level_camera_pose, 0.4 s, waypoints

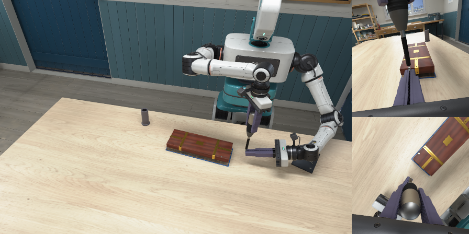R 324 708 830, 2 100 0, -24 0 97, 37. L 337 867 827, -94 25 23, 24 1 97, 2. Base. Camera 938, 0 62 78, 100 0 0
R581677457502600500476500597037 L584717457406525523524501597002 B500500500

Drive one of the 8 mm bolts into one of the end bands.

R581677457502600500473500596000 L584714457406524523524501597000
